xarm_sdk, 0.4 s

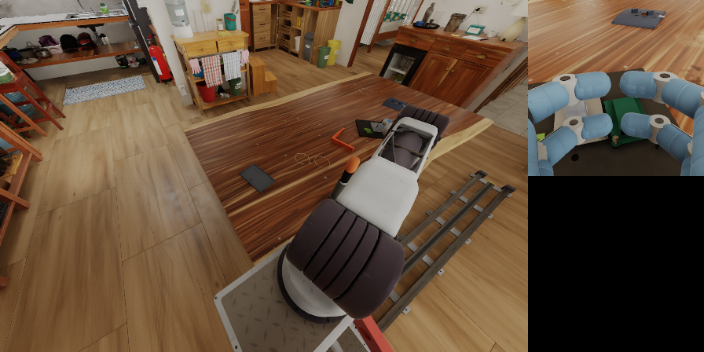R 579 -915 827, 53 -81 -23, -84 -55 1, 6, tips 19 -11 131, 18 11 131, -18 11 131, -18 -11 131. Base. Head -34 50. Camera 268 147 1393, 53 -36 -77, -56 -83 0
arm.set_servo_cartesian([578.6, -914.6, 827.2, 178.4, -76.5, -55.2])
arm.set_gripper_position(39)
arm.move_thumb(18.5, -11.0, 130.7)
arm.move_index(18.4, 10.8, 130.6)
arm.move_middle(-18.4, 11.1, 130.6)
arm.move_ring(-18.4, -11.0, 130.6)
base.move(0.0, 0.0, 0.0)
head.move(-34.1, 50.0)

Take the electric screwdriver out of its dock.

arm.set_servo_cartesian([579.9, -914.6, 846.1, 178.3, -76.5, -55.2])
arm.set_gripper_position(38)
arm.move_thumb(18.5, -10.6, 130.5)
arm.move_index(18.4, 11.1, 130.7)
arm.move_middle(-18.4, 11.7, 130.6)
arm.move_ring(-18.4, -12.0, 130.7)
head.move(-34.0, 50.0)
